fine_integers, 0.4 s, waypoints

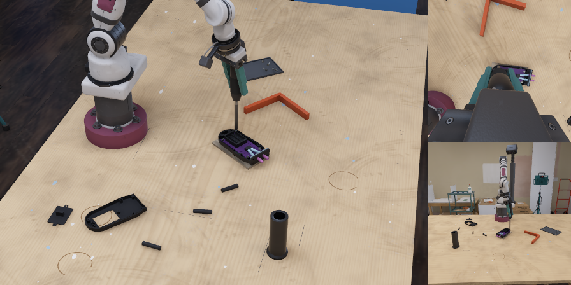R 330 49 165, 14 22 -97, 85 -53 0, 32. Camera 686 -1460 1160, -21 77 -60, 96 26 -1
32979,4899,16499,-26146,-14563,-3478,3199

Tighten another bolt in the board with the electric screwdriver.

32871,4742,16019,-26153,-14564,-3456,48
